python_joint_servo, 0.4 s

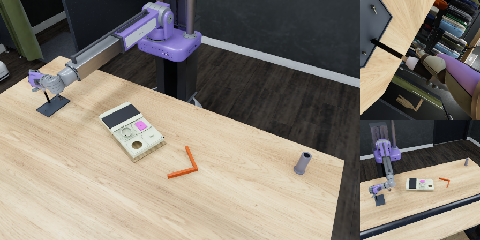R joints 5 87 270 -75 -95 12, 728 -268 143, -73 -62 -28, 66 -75 -7, 0, tips 65 95 79, 21 44 87, 5 36 82, -11 35 78, -27 40 74. Torso joints 520. Base. Camera 1409 915 1021, -62 -34 -71, -49 87 1
arm.servo_j([0.086, 1.519, 0.270, -1.301, -1.656, 0.205])
arm.gripper.move(0.000)
arm.move_thumb(0.065, 0.095, 0.079)
arm.move_index(0.021, 0.044, 0.087)
arm.move_middle(0.005, 0.036, 0.082)
arm.move_ring(-0.011, 0.035, 0.078)
arm.move_little(-0.027, 0.040, 0.074)
torso.move(0.520)
base.move(0.000, 0.000, 0.000)

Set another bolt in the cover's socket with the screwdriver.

arm.servo_j([0.062, 1.515, 0.232, -1.310, -1.389, 0.138])
arm.move_thumb(0.064, 0.096, 0.080)
arm.move_index(0.021, 0.043, 0.082)
arm.move_middle(0.005, 0.035, 0.076)
arm.move_ring(-0.011, 0.035, 0.075)
arm.move_little(-0.027, 0.039, 0.072)
